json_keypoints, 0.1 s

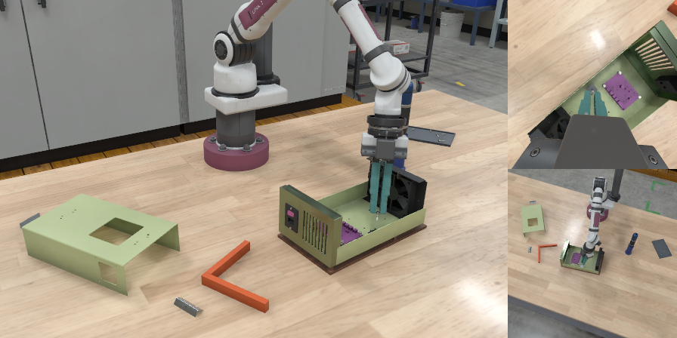R 480 53 78, 19 -16 -97, -63 -78 0, 6. Camera 1120 -579 583, -78 44 -44, 49 87 0
{"arm": {"points": [456.8, 71.5, 193.9, 488.0, 62.8, 77.6, 471.5, 42.4, 77.6]}}

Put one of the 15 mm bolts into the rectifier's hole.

{"arm": {"points": [456.1, 70.5, 173.8, 485.6, 59.5, 57.6, 472.8, 43.9, 57.6]}}
